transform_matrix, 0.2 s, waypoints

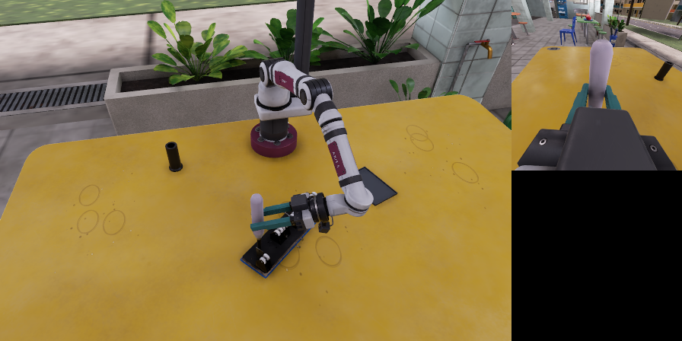R 480 -149 159, -20 -93 -30, -98 21 -1, 29. Camera 1053 -237 860, -73 11 -68, 18 98 -2
matrix: -0.076 -0.977 -0.199 0.480 -0.292 0.213 -0.933 -0.149 0.953 -0.013 -0.301 0.159; gripper: 0.029

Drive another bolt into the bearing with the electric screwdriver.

matrix: -0.072 -0.976 -0.206 0.477 -0.305 0.218 -0.927 -0.148 0.950 -0.004 -0.313 0.196; gripper: 0.000
